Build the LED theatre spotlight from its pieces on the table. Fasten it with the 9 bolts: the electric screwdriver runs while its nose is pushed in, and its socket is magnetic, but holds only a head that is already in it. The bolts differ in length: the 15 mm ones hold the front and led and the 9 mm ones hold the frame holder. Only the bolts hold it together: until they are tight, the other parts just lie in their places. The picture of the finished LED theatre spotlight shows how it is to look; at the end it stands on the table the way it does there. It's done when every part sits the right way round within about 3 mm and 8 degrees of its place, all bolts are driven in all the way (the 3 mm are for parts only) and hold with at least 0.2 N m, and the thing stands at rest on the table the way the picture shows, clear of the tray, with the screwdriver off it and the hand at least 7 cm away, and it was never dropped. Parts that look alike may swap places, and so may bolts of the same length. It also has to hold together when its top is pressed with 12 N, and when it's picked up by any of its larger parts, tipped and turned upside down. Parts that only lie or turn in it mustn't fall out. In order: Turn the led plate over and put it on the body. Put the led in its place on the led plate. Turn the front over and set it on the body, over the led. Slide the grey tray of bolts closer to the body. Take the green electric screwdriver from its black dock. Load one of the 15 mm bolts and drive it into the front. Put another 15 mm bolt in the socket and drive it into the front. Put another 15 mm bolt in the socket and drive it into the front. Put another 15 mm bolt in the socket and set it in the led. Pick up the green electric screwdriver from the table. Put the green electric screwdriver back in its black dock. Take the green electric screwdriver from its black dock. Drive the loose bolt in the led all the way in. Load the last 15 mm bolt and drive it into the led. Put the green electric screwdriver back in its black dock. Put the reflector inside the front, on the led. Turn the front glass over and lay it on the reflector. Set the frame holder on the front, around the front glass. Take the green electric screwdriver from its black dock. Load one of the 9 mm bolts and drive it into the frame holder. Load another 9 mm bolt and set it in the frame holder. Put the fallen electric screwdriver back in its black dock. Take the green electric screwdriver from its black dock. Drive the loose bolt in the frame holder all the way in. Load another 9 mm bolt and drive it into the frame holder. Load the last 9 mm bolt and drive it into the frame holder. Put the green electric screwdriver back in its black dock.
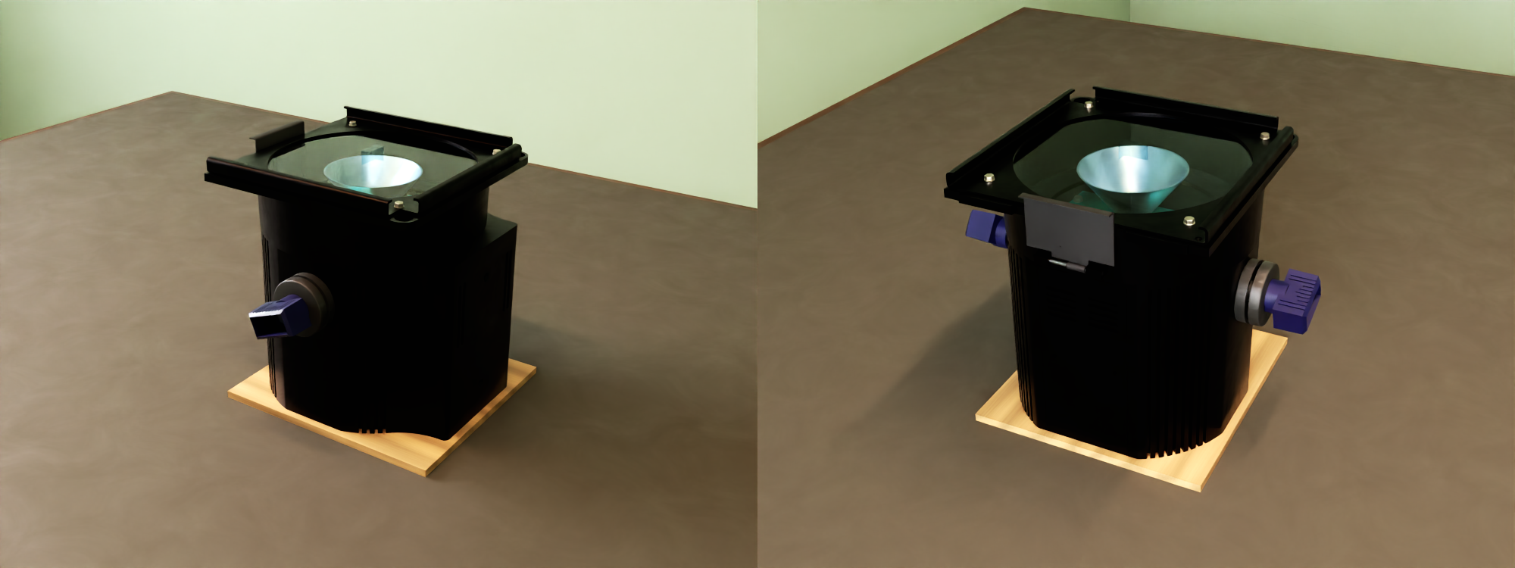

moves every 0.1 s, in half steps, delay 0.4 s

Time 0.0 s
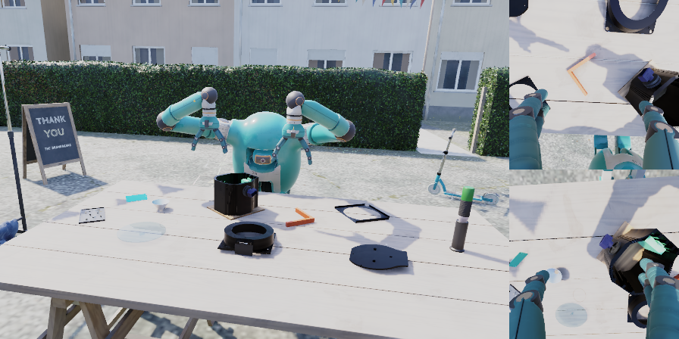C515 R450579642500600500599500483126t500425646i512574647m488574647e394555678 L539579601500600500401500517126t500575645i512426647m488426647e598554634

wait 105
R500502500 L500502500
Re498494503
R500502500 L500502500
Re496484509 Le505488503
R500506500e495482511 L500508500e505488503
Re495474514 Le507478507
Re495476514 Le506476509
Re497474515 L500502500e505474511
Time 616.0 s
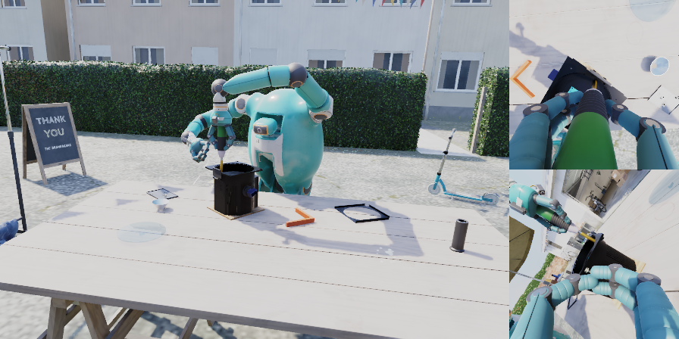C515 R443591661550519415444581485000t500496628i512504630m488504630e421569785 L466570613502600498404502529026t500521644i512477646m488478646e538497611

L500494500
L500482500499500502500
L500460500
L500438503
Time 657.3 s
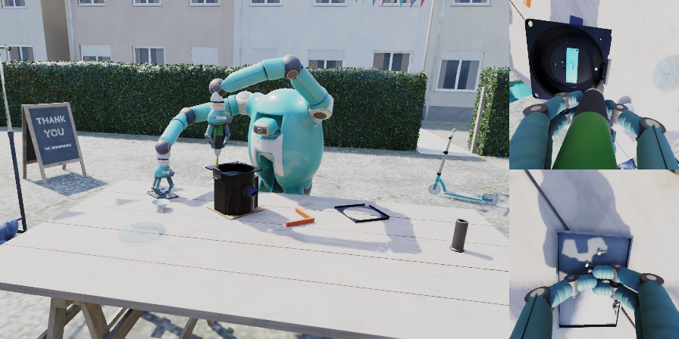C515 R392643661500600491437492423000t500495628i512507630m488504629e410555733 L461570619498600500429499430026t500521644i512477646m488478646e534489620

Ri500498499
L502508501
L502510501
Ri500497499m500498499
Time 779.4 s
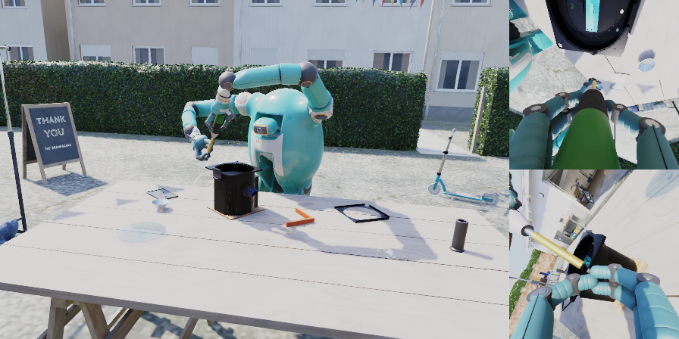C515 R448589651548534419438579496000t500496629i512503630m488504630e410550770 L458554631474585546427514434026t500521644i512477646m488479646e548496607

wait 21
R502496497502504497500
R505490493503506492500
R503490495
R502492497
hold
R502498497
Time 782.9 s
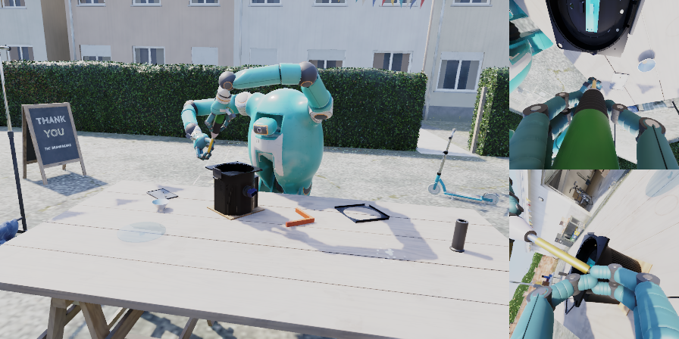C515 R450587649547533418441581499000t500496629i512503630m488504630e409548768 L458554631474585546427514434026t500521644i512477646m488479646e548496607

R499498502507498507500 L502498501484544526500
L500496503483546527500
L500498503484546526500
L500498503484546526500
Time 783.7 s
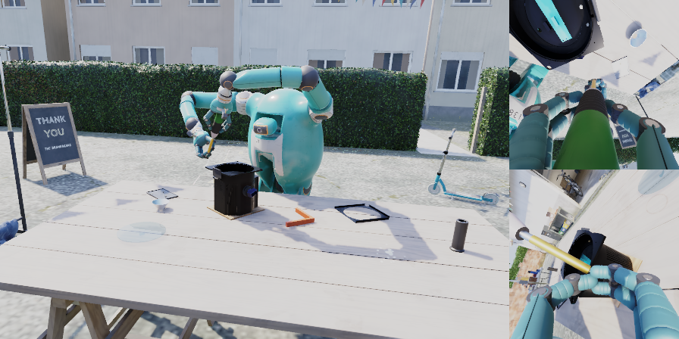C515 R449587649545546423434575506000t500496629i512504631m488504630e407535762 L458554632473585545405483475026t500521644i512477646m488479646e549500604

R501498498 L503496502483546527500
R503498500502500501500 L502496501487540522500
R503498500508498506500 L500498500495514507500
R497496500512498511500e500444476 L500498500505488493500
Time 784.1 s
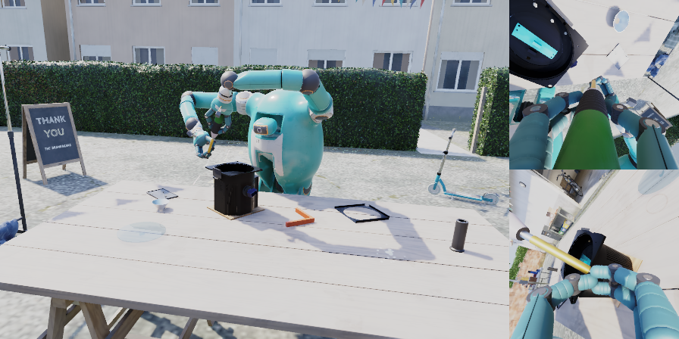C515 R449587649545546423434575506000t500496629i512504631m488504630e407535762 L459554632472585544408463511026t500521644i512477646m488479646e550503603

R497496500512498511500 L500498500510470485500
R499496502509500508500 L499500502513466482500
R499498502505500506500 L499500502508480489500
hold
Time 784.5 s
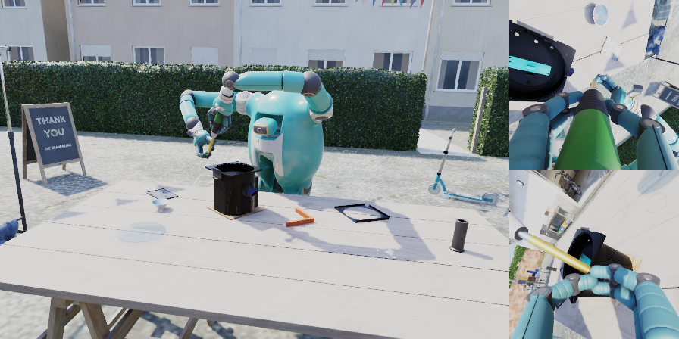C515 R450587649544548425432573507000t500496629i512504631m488504630e407532761 L459554632471585543419453537026t500521644i512477646m488479646e551505601

L500498500500498500500
hold
hold
hold
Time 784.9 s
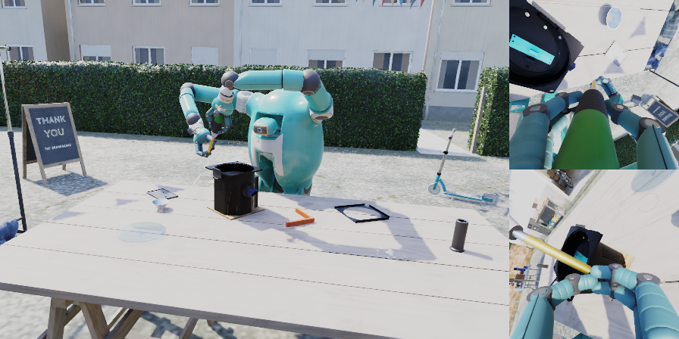C515 R449586649541556428428568512000t500496629i512504631m488504630e407523757 L459554632471585544410460517026t500521644i512477646m488479646e550503602

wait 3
Ri500498499
R500502500
Rt500501499i500499499
R498504503m500499500
R497508505
R494512505
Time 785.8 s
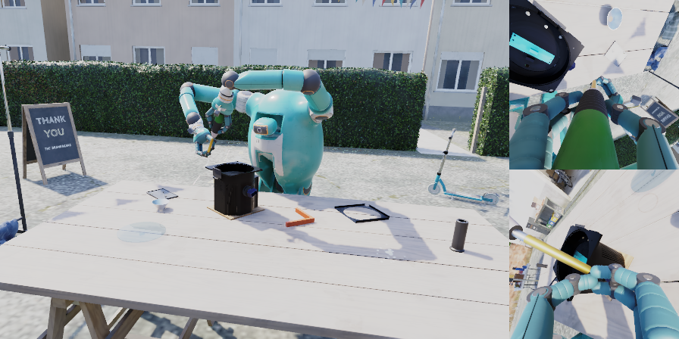C515 R449586649541556428427568512000t500496629i512504631m488504630e407522757 L459554632471585544410460517026t500521644i512477646m488479646e551503602

R494512505
hold
hold
Rt500502499i500498499m500498499
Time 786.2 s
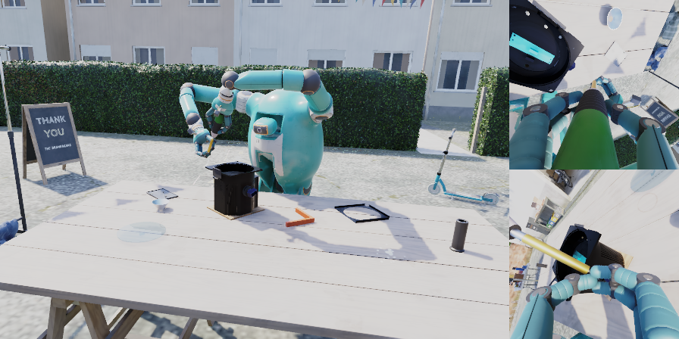C515 R449587650541556428427568511000t500495629i512504631m488504631e407523757 L459554632471585544410460517026t500521644i512477646m488479646e551503602

hold
hold
hold
hold
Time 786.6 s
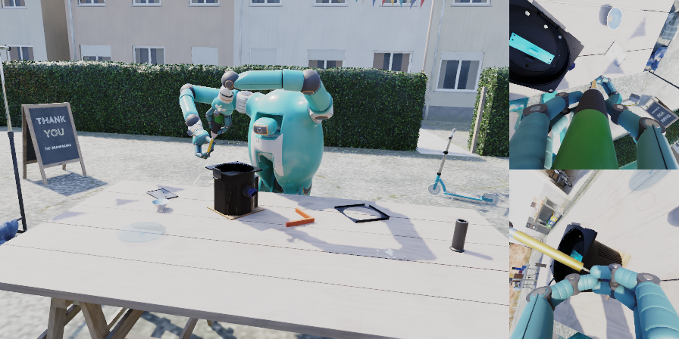C515 R448589650541556428427568512000t500496629i512504630m488504631e407525758 L459554632471585544410460517026t500521644i512477646m488479646e551503602

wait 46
R500500503i500499499
R495498511t500499500i500501499m500500499
R489496519t500497501i500503500m500502500
R487494522t500490501i500510501m500509500
R490494522
R494496513
R499498504
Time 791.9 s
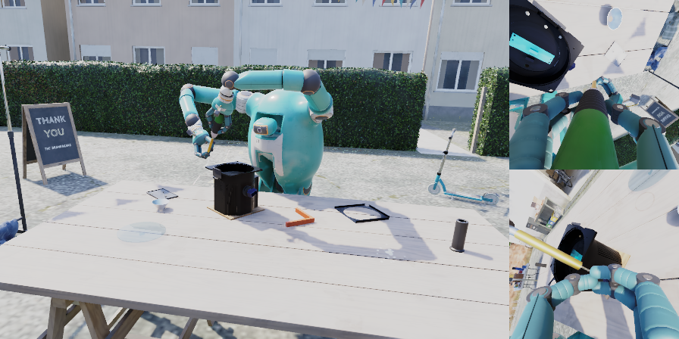C515 R447588652541556428427568512000t500495629i512503630m488504630e407525759 L459554632471585544410460517026t500521644i512477646m488479646e551503602

hold
hold
hold
hold
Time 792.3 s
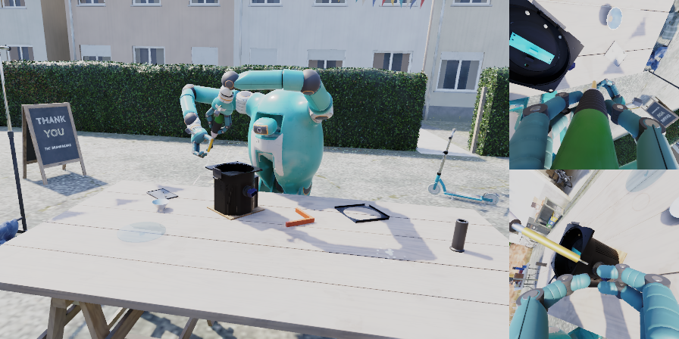C515 R445587655541556428427568512009t500486630i512512631m488512630e408525765 L459554632471585544410460517026t500521644i512477646m488479646e551503602

hold
hold
hold
hold
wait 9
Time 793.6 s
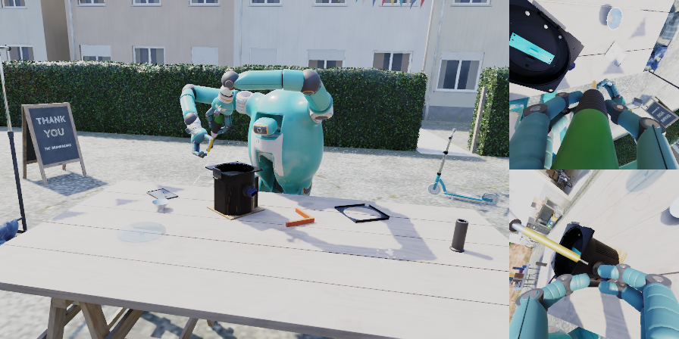C515 R445587655541556428427568512010t500486630i512513631m488513631e408525765 L459554632471585544410460517026t500521644i512477646m488479646e551503602

hold
hold
hold
hold
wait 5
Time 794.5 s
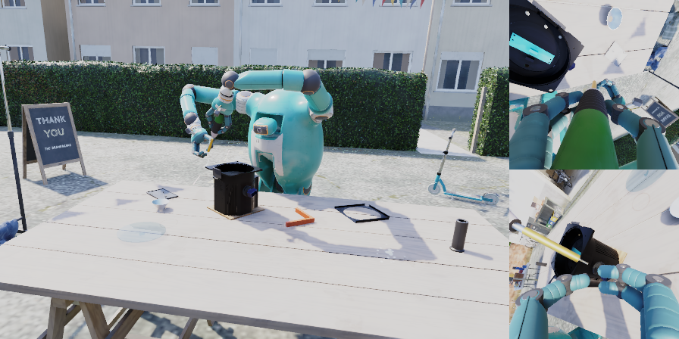C515 R445587655541556428427568512010t500486630i512513631m488513631e408525765 L459554632471585544410460517026t500521644i512477646m488479646e551503602

hold
hold
hold
hold
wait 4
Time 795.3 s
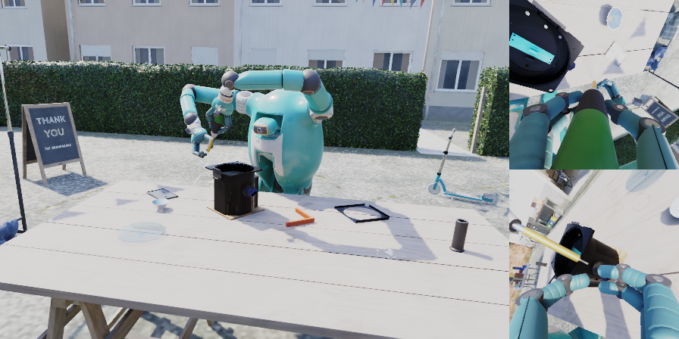C515 R445587655541556428427568512010t500486630i512513631m488513631e408525765 L459554632471585544410460517026t500521644i512477646m488479646e551503602

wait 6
R484506506508502499500t500498500i500502500m500502500 L504494498497500498500
R453516516521508498500 L510484492495500497500
R427530520533514498500t500497500i500503500m500503500 L519478494485500490500
R414546518543518498500e498480474 L533480501467500477500
R409558515547522499500t500496500i500504500m500504500 L540484509454500468500
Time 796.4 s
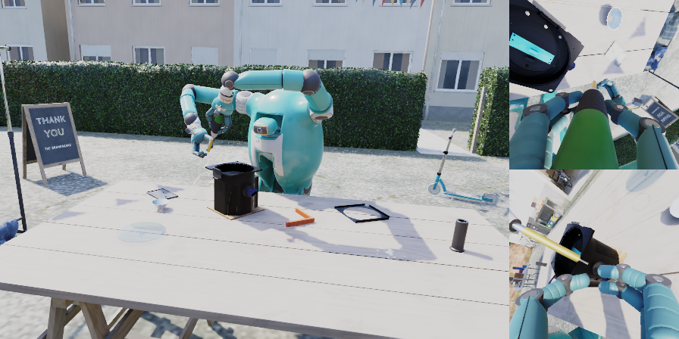C515 R445587655541556428427568512010t500486630i512513631m488513631e408525765 L459554632471585544410460517026t500521644i512477646m488479646e551503602

R408560514548524502500 L542486513448502466500
R409560515545526505500t500496500i500504500m500504500 L535500510456500469500
R408554514544528506500 L524516507469500478500e475468536
R409554515543530508500t500496500i500504500m500504500 L515536503484500489500
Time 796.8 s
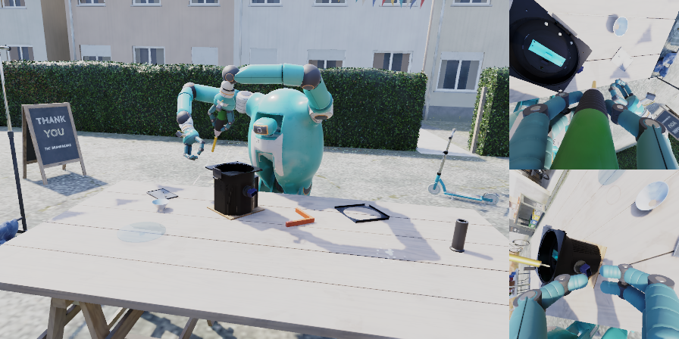C515 R431594659536571439431564533015t500483629i512515631m488516631e408523763 L464551631479592532407471521026t500521644i512477646m488479646e550496606

R412554514544530511500 L506550502493500495500
R413552513542530513500t500496500i500504500m500504500e504508420 L502550501
R413556513541530514500m500503500 L502544501
R412556512539530517500t500496500i500504500m500504500 L502530501
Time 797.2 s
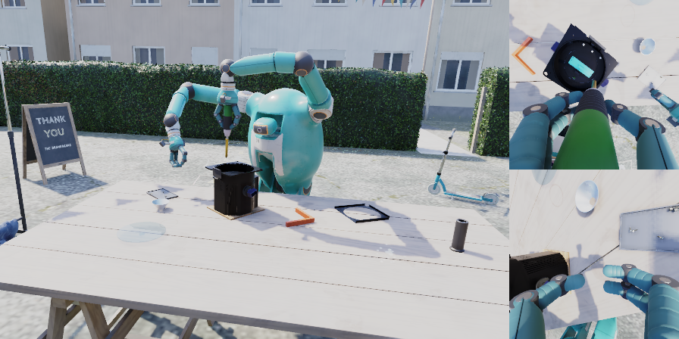C515 R411608663525588461440546565023t500479629i512520631m488520631e407522752 L471551632500600502404499526026t500521644i512477646m488479646e544485616

R410560513538532519500
R419560512533530518500t500497500i500504500m500503500 L499500502
R434560508527524517500
R458556505518514513500m500502500
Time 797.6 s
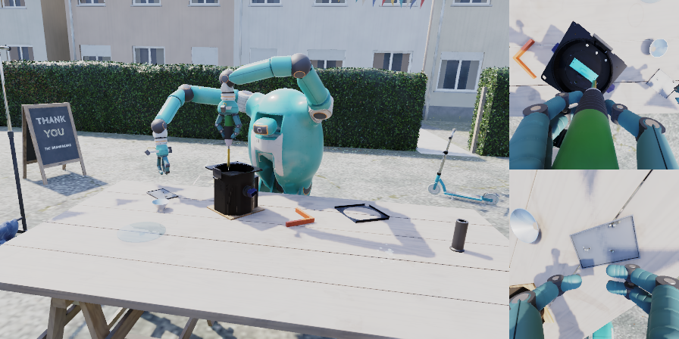C515 R391620666512598487455517587031t500475629i512523631m488524631e407525735 L472562632502600499403502526026t500521644i512477646m488479646e542488615

R483548503507506507500
R497534500
R500516500
hold
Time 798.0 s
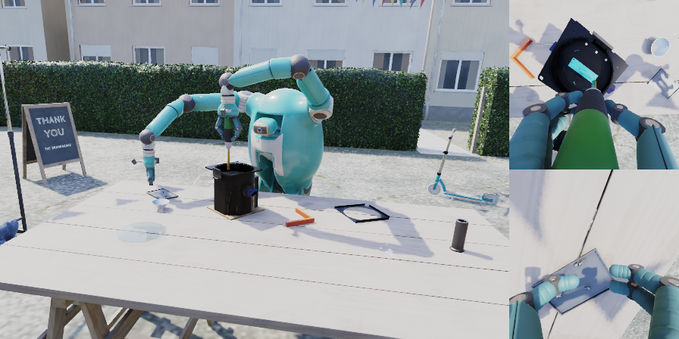C515 R373632670500599511474489596038t500472629i512527631m488527631e412539717 L472564633502600499404502526026t500521644i512477646m488479646e542489615

hold
hold
hold
hold
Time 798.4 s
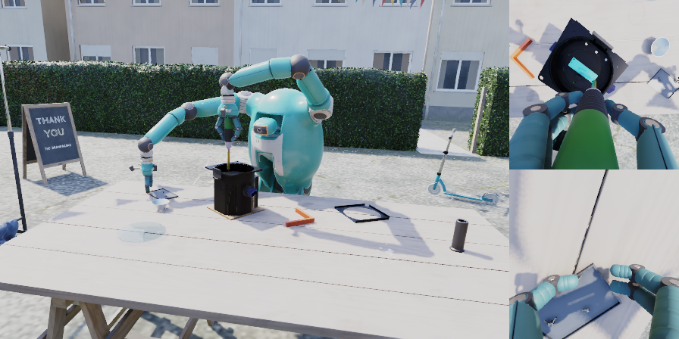C515 R371639670497599514478486596040t500471629i512528631m488528631e415546713 L472564633502600499404502526026t500521644i512477646m488479646e542489615

hold
hold
hold
hold
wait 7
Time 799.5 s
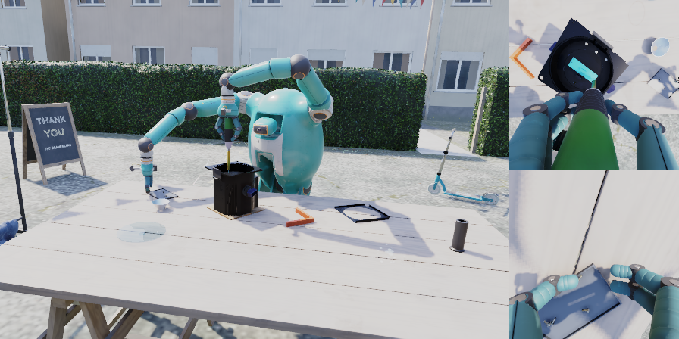C515 R371639670497599514477486596040t500471629i512528631m488528631e415546713 L472564633502600499404502526026t500521644i512477646m488479646e542489614

hold
hold
hold
hold
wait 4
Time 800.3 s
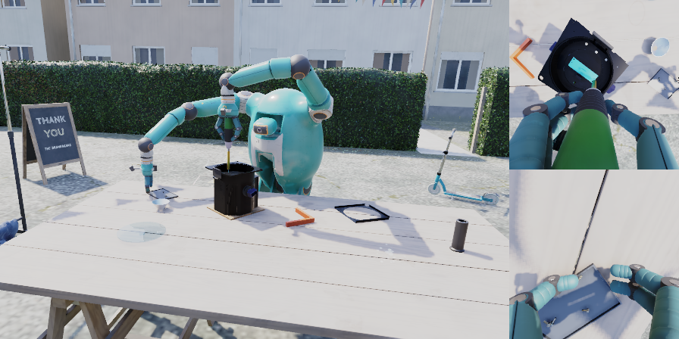C515 R371639670497599514477486596040t500471629i512528631m488528631e415546713 L472564633502600499404502526026t500521644i512477646m488479646e542489614

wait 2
R500502500
R500506500 L502500501497500500500
R503510500 L502502501496500499500
R504510501 L499504502
R506508502 L499504502
R508504503 L500504500
R509500504 L501504498
R511502505 L501504498
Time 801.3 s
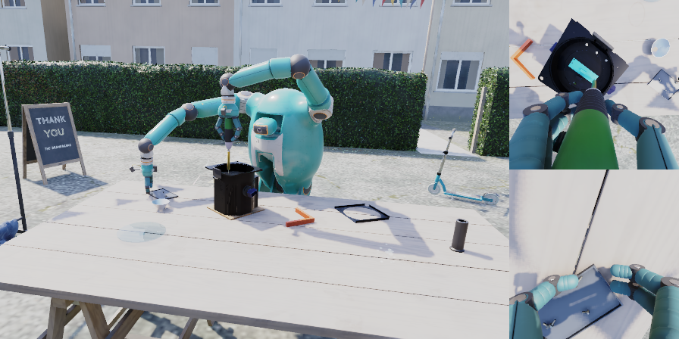C515 R371641670497599514477486596040t500471629i512528631m488528631e415547713 L472565633502600497404502526026t500521644i512477646m488479646e541489615

R512502504t500499501e496486502 L500506500
R513502502
R513502502
R514502505
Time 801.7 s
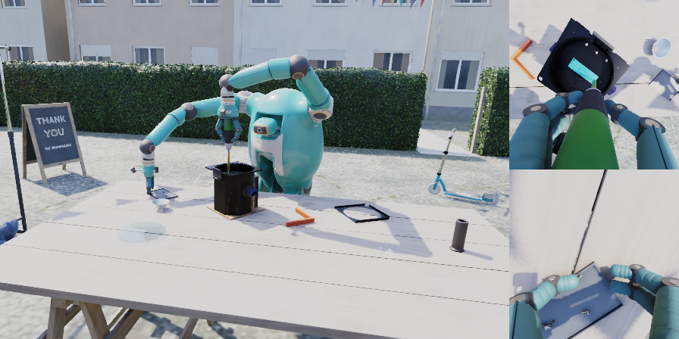C515 R373642670497599514477486596040t500471629i512528631m488528631e414546714 L472566633502600497404503526026t500521644i512477646m488479646e541489615

R514502505
R515502503
R513498502
R507488500
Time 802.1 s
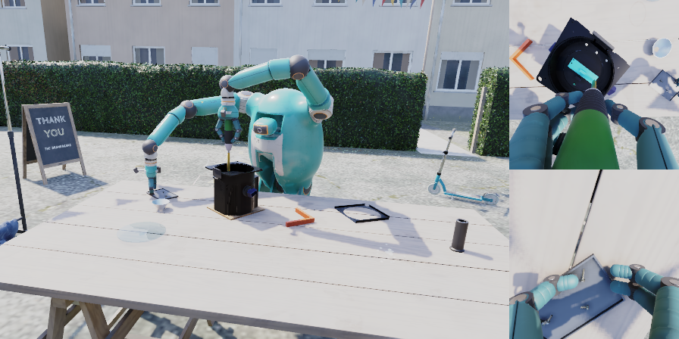C515 R376642671497599514477486596040t500471629i512528631m488528631e414544715 L472566633502600497404502526026t500521644i512477646m488479646e541489615

R498476499
R494472498
R494476498
R497486498
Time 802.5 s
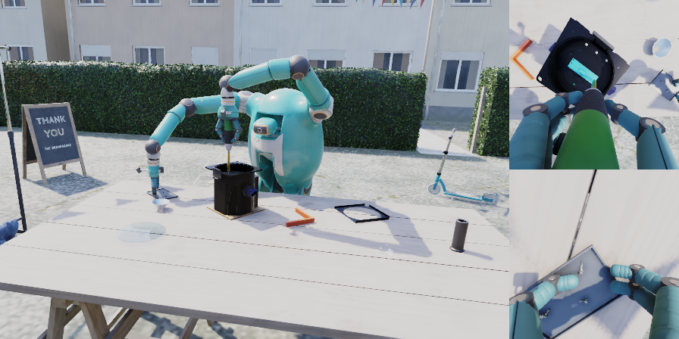C515 R379642672497599514477486596040t500471630i512528631m488528631e413541716 L472566633502600497404502526026t500521644i512477646m488479646e541489615

hold
hold
hold
hold
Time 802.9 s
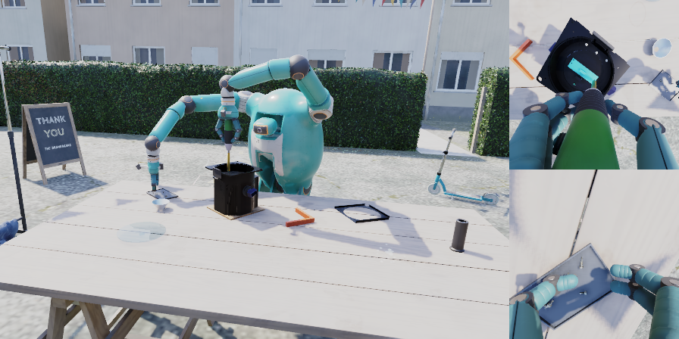C515 R378637672497599514477486596040t500471630i512528631m488528631e412538717 L472566633502600497404502526026t500521644i512477646m488479646e541489615

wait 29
R500500500500498500500t500501500i500499500
R501498498500482497500m500499500 L500498500
R502492494500460493500t500503500i500497500m500497500 L500494500
R503488492500432490500t500502499i500498499m500498499e499494502 L500494497
R502484490499408487500t500505498i500496498m500496498 L498494496499500502500
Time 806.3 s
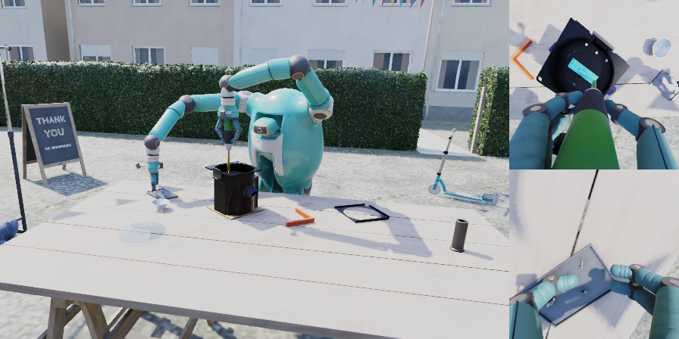C515 R378636672497599514477486596040t500471630i512528631m488528631e412538717 L472566633502600497404502526026t500521644i512477646m488479646e541489615

R505480486499396487500t500508497i500493498m500494498
R505482486499394487500t500509496i500492497m500492497
R503482485499394487500t500509496i500492497m500492497e498494503 L500500500
R505482486498392489500t500507498i500494498m500493498 L500502500
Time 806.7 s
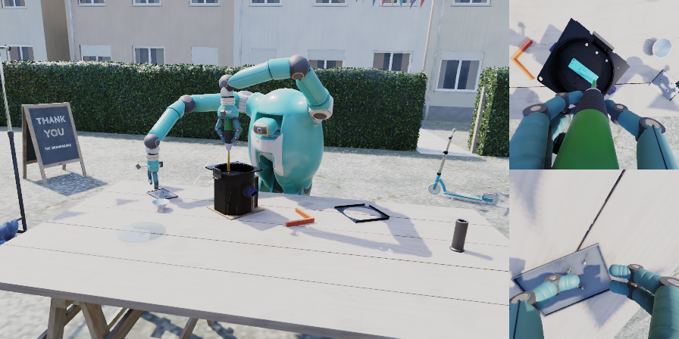C515 R378635671497599513450487585036t500473630i512526631m488526631e412537718 L472566633502600497404503526026t500521644i512477646m488479646e541489615

R505482486500392490500t500504500i500496500m500496500 L500504500
R504480488500392490500t500502501e499496504 L500504500
R504482488499392492500t500494505i500503504m500503504 L500506500
R505482486497394491500t500496504i500502503m500502503
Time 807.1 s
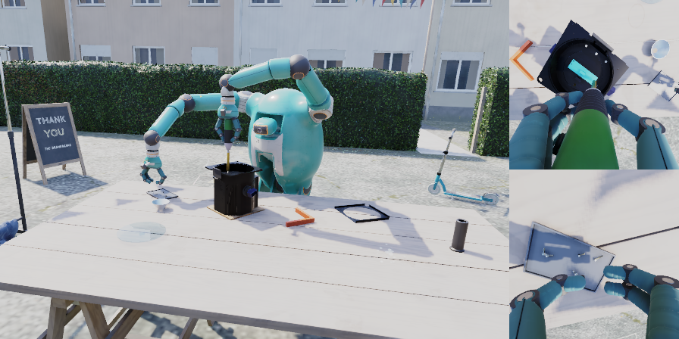C515 R379631667498599510403495524019t500482626i512518628m488519627e411536719 L472565632501600497403502526026t500521644i512477646m488479646e541489615

R505482486499392492500e500496503
R502482487497392493500t500501501i500499501m500499501
R503480485497392493500t500503499i500499500m500499500
R504484488499392494500t500505498i500497499m500497499
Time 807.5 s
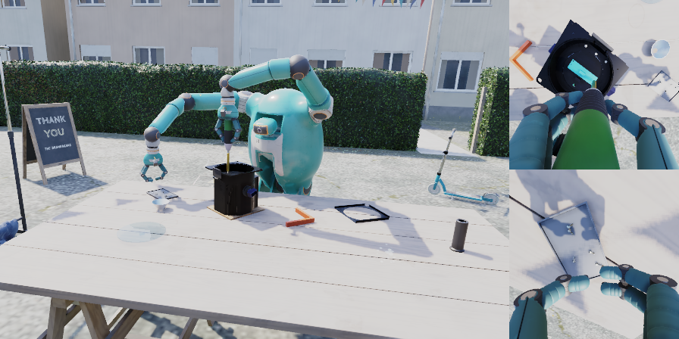C515 R380626664498600507416502446013t500485627i512515628m488516628e410535721 L472566632501600496403502526026t500521644i512477646m488479646e541489615

R505480486498394496500t500507497i500495498m500495498e499492502
R505480486497394498500t500507496i500494497m500494497
R505492486497408498500t500507496i500494497m500494497
R503510492497430498500t500505498
